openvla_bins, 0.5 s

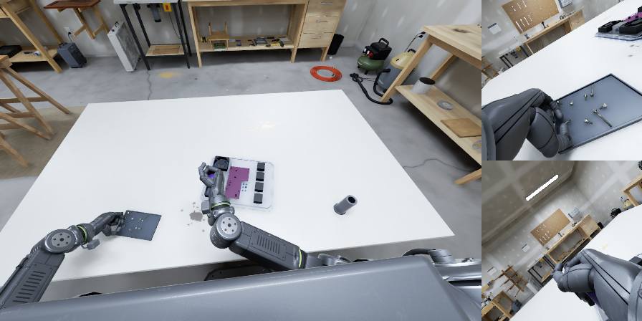R -129 28 531, -82 -42 39, 56 -70 44, 0, tips 32 55 85, 17 31 58, 5 29 60, -7 24 58, -19 25 59. L -455 251 662, 24 56 79, 1 81 -58, 3, tips 14 -28 90, 15 -51 92, 5 -36 62, -8 -34 55, -18 -33 50. Base. Head -6 54. Camera 1452, 0 -59 -81

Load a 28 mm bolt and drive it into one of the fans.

128 128 128 128 128 128 0 128 128 128 128 128 128 128 128 128 127 128 128 128 128 128 129 131 132 128 128 128 8 128 128 128 128 128 128 128 128 128 128 128 128 128 128 128 128 128 128 128 128
